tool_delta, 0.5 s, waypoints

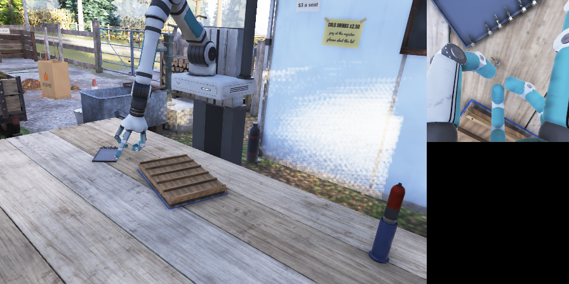R -322 485 1194, -21 98 -2, 97 21 16, 20, tips 0 -18 132, 109 -35 133, 10 14 132, -11 15 133, -113 -36 129. Base. Camera 1293, 2 34 94, 100 -5 0

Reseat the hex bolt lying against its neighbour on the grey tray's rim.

R506500499496519602501t500500500i504499496m500500500r500500500l500500500 B500500500
